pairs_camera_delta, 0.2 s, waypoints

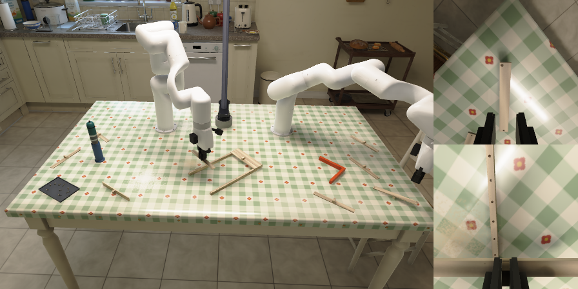R -63 42 1329, -1 82 57, 60 46 -65, 7. L 777 119 1142, 0 82 57, -70 41 -59, 20. Camera 891, 1 -82 -57

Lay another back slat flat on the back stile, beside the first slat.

R: position x=+50 y=-11 z=+17 rotation rx=-0.1 ry=+0.6 rz=+0.8 grip=-7 | L: position x=+0 y=+0 z=+0
